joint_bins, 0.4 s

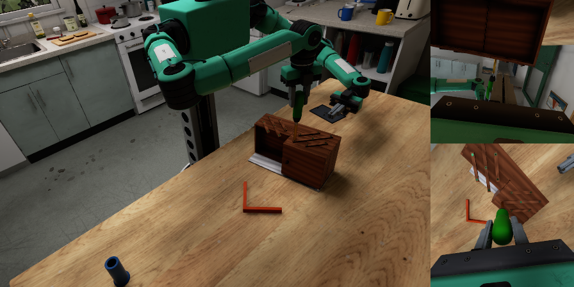R joints 90 27 -81 100 -88 99 -79, 568 -65 1087, 0 0 -100, 47 88 0, 34. L joints 41 46 -54 88 141 -57 90, 592 133 949, 0 -99 -14, 100 0 0, 2. Torso joints 674. Base. Camera 1002 -740 1544, -63 47 -61, 65 75 -10

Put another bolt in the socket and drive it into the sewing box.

127 128 127 128 127 127 128 1 128 128 128 128 128 128 128 0 128 128 128 128
